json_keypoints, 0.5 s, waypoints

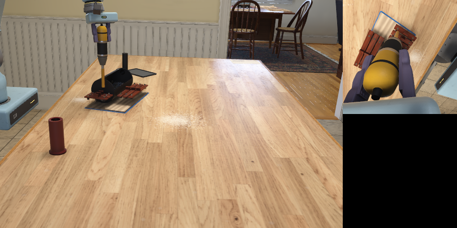R 527 -100 263, 14 -22 -96, -85 -53 0, 36. Base. Camera 832 -1459 488, -3 94 -34, 100 4 3
{"arm": {"points": [510.7, -72.7, 379.0, 550.7, -85.0, 263.1, 503.4, -114.3, 263.2]}, "base": [0.0, 0.0, 0.000]}

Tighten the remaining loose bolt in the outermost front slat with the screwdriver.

{"arm": {"points": [524.6, -65.2, 351.8, 545.4, -91.1, 236.1, 528.4, -101.6, 237.1]}}
